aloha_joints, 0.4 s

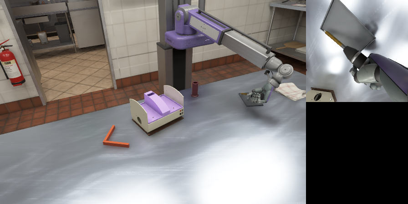R joints -15 74 283 -40 -95 -48, 709 23 73, -30 -94 -15, 21 9 -97, 0, tips 37 65 102, 19 31 75, 6 29 74, -8 26 68, -19 29 64. Torso joints 682. Base. Camera 1469 -780 711, -80 27 -53, 35 93 -6
[-0.268, 1.298, 0.283, -0.698, -1.664, -0.833, 0.00, 0.037, 0.065, 0.102, 0.019, 0.031, 0.075, 0.006, 0.029, 0.074, -0.008, 0.026, 0.068, -0.019, 0.029, 0.064, 0.682, 0.000, 0.000, 0.000]

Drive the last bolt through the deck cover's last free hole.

[-0.252, 1.321, 0.270, -0.708, -1.650, -0.840, 0.00, 0.034, 0.071, 0.099, 0.020, 0.031, 0.056, 0.005, 0.028, 0.072, -0.008, 0.027, 0.056, -0.015, 0.031, 0.062, 0.682, 0.000, 0.000, 0.000]
